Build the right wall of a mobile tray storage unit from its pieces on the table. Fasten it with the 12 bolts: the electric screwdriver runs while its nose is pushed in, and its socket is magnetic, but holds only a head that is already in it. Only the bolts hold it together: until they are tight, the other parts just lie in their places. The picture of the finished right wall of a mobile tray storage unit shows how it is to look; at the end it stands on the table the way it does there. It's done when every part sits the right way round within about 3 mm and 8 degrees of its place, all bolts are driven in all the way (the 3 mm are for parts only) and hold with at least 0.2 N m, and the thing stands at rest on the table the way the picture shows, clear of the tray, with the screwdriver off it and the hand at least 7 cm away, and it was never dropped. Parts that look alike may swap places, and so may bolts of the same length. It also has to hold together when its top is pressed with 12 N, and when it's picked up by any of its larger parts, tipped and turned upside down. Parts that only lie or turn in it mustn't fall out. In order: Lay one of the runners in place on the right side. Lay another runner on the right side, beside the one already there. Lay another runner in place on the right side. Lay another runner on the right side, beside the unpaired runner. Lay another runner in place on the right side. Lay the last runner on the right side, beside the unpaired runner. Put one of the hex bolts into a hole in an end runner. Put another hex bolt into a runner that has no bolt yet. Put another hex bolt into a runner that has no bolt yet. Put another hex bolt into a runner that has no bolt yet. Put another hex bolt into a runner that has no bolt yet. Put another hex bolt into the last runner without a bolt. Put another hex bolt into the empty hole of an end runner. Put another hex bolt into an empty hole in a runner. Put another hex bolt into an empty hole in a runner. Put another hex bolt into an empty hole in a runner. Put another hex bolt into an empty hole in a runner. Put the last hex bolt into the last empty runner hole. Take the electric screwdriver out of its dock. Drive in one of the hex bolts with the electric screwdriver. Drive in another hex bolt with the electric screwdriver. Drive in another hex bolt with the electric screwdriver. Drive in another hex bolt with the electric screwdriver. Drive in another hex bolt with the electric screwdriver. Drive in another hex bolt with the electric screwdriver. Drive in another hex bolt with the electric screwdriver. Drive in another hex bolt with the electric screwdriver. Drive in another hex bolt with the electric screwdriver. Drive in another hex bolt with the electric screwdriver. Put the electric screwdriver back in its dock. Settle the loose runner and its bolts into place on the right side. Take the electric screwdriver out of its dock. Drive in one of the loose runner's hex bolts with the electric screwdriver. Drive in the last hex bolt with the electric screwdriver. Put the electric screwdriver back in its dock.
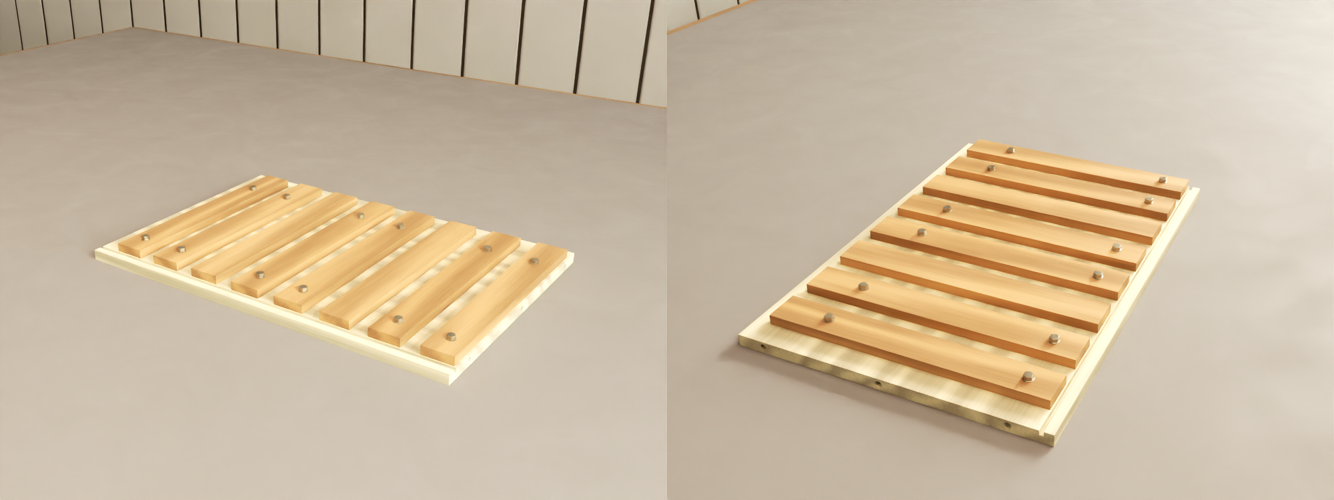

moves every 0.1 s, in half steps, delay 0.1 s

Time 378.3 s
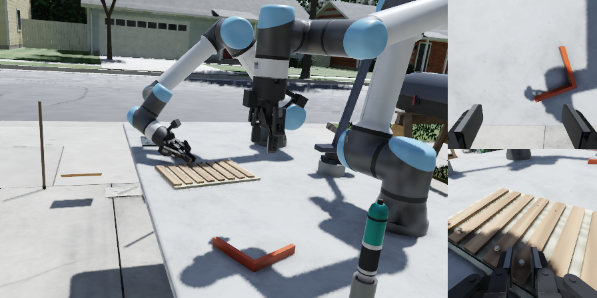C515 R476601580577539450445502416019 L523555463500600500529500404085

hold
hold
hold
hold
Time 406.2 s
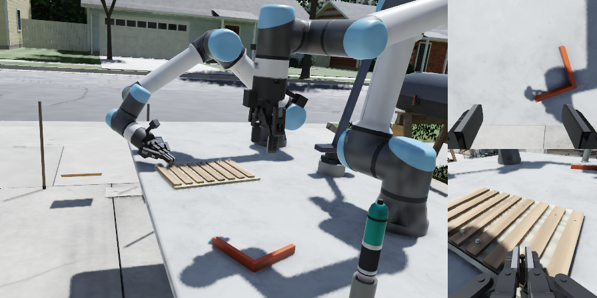C515 R459600571579535449446501416006 L523555463500600500529500404085

hold
R500502500
R500502500
R500504500
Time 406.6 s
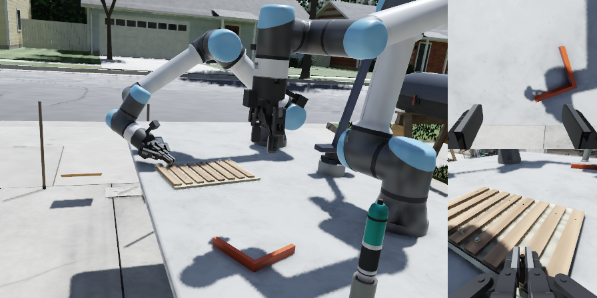C515 R459601571579535449446501416006 L523555463500600500529500404085

hold
hold
hold
hold
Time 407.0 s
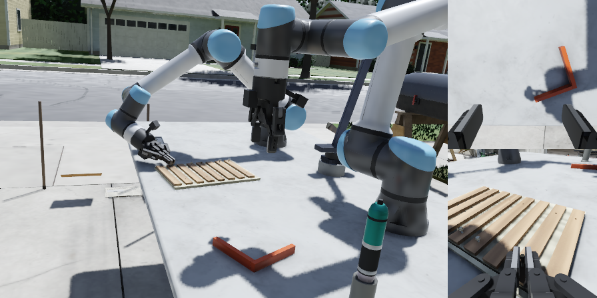C515 R459601571579535449446501416006 L523555463500600500529500404085

hold
hold
hold
hold
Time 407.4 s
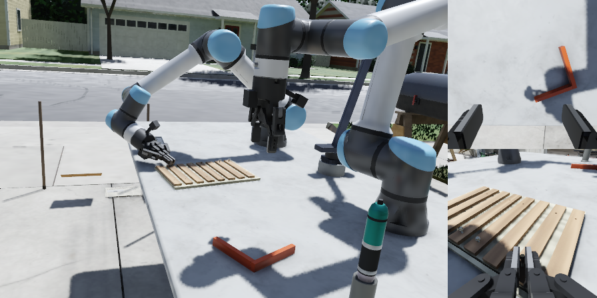C515 R459601571579535449446501416006 L523555463500600500529500404085

hold
hold
hold
hold
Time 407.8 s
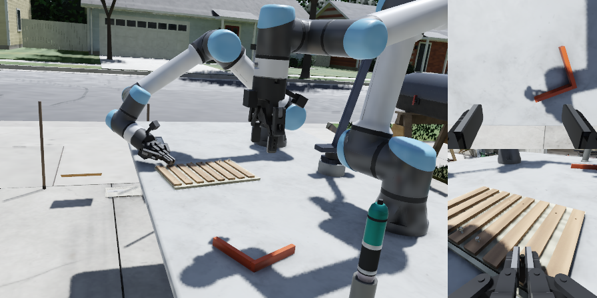C515 R459601571579535449446501416006 L523555463500600500529500404085

R500502500500500500514
R500502500500500500513
hold
hold
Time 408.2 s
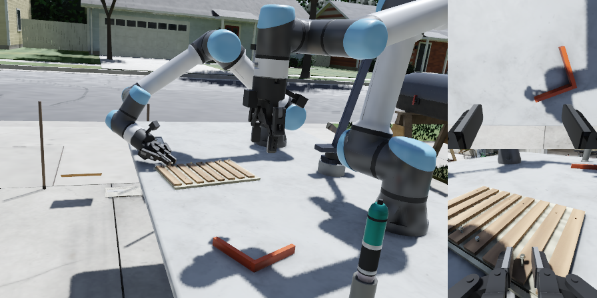C515 R459602571579534449446501416018 L523555463500600500529500404085

hold
hold
hold
hold
